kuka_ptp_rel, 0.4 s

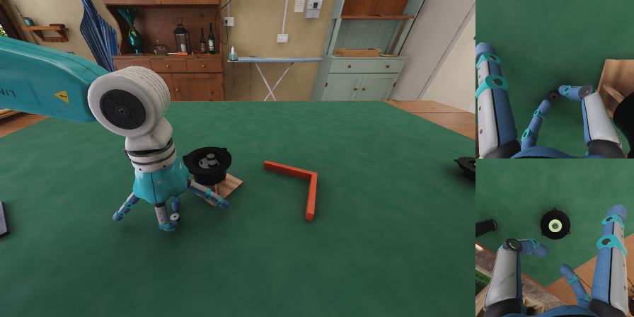R joints 55 86 -57 66 -84 86 -96, 446 -628 190, -1 0 -100, 0 -100 0, 30, tips 0 -22 112, 92 0 112, 0 21 111, -95 0 110. L joints 69 35 -87 104 -110 74 90, 374 103 14, 0 0 -100, 100 8 0, 23, tips 0 18 123, 96 0 109, 0 -18 123, -96 0 108. Torso joints 438. Base. Head -3 35. Camera 165 -5 287, 82 -5 -58, -6 -100 0

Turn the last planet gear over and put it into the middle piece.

R: GRIP(29.3)
L: GRIP(9.1)
L: SET_thumb({thumb_x 0.0, thumb_y -3.4, thumb_z 0.1})
L: SET_middle({middle_x 0.0, middle_y 3.2, middle_z 0.2})
